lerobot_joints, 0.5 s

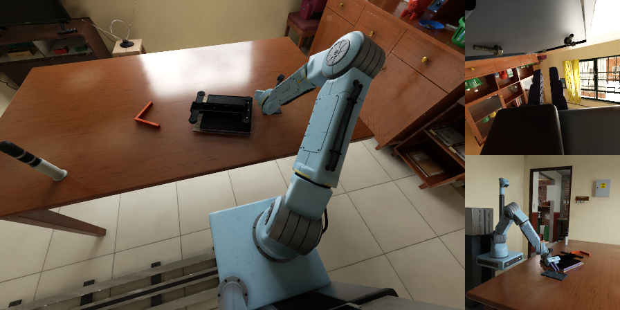R joints 40 50 36 113 49 -58 155, 660 -198 45, 75 -43 -50, 50 87 0, 11. Torso joints 408. Base. Camera 8 168 621, 52 -13 -84, -24 -97 0
{"j1.pos": 39.9, "j2.pos": 50.1, "j3.pos": 35.6, "j4.pos": 113.3, "j5.pos": 48.7, "j6.pos": -58.4, "j7.pos": 155.3, "grip.pos": 15, "t1.pos": 407.8, "forward.pos": 0.0, "left.pos": 0.0, "turn_left.pos": 0.0}

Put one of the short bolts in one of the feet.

{"j1.pos": 39.8, "j2.pos": 51.2, "j3.pos": 35.4, "j4.pos": 113.0, "j5.pos": 48.1, "j6.pos": -59.0, "j7.pos": 155.7, "grip.pos": 15, "t1.pos": 407.8, "forward.pos": 0.0, "left.pos": 0.1, "turn_left.pos": 0.0}
